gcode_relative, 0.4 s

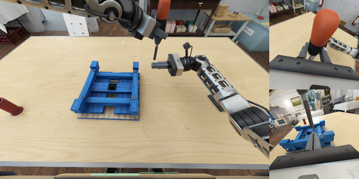R 514 -93 135, 1 100 -6, 100 -1 0, 2. L 520 -95 281, 42 -76 -50, -87 -49 0, 36. Base. Head 0 52. Camera 115 0 458, 61 0 -79, 0 -100 0

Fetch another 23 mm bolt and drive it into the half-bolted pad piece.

T1 G91 G1 X0.0 Y0.0 Z0.0 A0.0 B0.0 C0.0 S0.0
T2 G91 G1 X-1.5 Y-2.1 Z-3.4 A0.0 B0.0 C0.0 S26.2
